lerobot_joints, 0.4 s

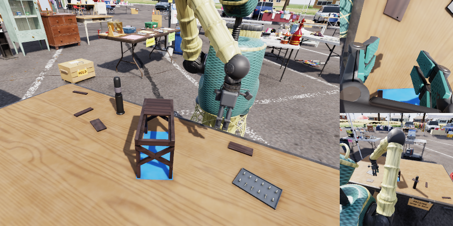R joints 149 4 45 114 -32 -51 144, 566 94 140, 0 -2 -100, 99 12 0, 66. Torso joints 430. Base. Camera 1244 162 564, -77 -36 -53, -45 89 5
{"j1.pos": 149.3, "j2.pos": 4.2, "j3.pos": 44.9, "j4.pos": 113.6, "j5.pos": -32.3, "j6.pos": -51.4, "j7.pos": 144.4, "grip.pos": 59, "t1.pos": 430.4, "forward.pos": 0.0, "left.pos": 0.0, "turn_left.pos": 0.0}

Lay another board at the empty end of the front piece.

{"j1.pos": 147.0, "j2.pos": -6.1, "j3.pos": 46.2, "j4.pos": 111.6, "j5.pos": -28.5, "j6.pos": -44.1, "j7.pos": 153.8, "grip.pos": 59, "t1.pos": 429.7, "forward.pos": 0.0, "left.pos": 0.0, "turn_left.pos": 0.0}
